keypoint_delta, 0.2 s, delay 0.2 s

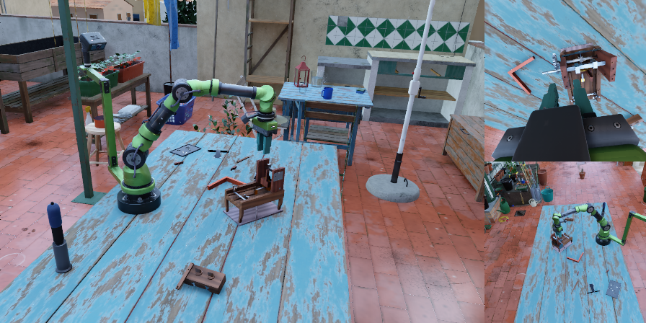R 106 573 1436, 0 100 0, 56 0 -83, 30. Camera 811, 2 40 92, 100 -4 0

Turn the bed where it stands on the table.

R500522501501501500501501500
